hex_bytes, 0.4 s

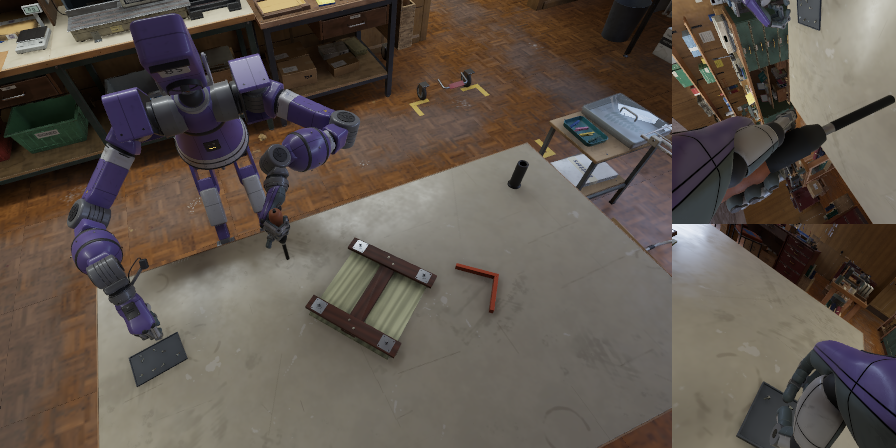R -554 1029 441, 6 100 5, 51 1 -86, 0, tips 18 36 105, 18 59 107, 7 43 71, -10 40 63. L -153 807 576, 65 35 -67, 74 -11 66, 0, tips 65 -96 79, 22 -33 77, 6 -29 71, -11 -29 68. Base. Camera 1119, -4 79 61, 100 5 0

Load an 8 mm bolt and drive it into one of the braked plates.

5FB8EC9867EE84E8E0F35800800800800800800800800800800800800800800800800800800FFF800800800800800800800800800800800800800800800
